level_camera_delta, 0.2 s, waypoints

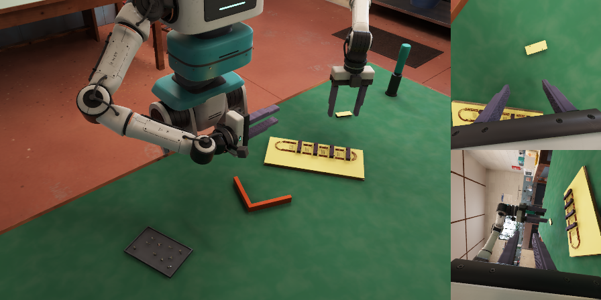R 150 664 981, 77 0 64, 0 100 1, 32. L 420 776 1168, 0 100 -1, 100 0 7, 80. Base. Camera 854, 1 63 78, 100 -1 0

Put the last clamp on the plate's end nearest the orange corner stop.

R500500500500500500500 L516503543501490500500
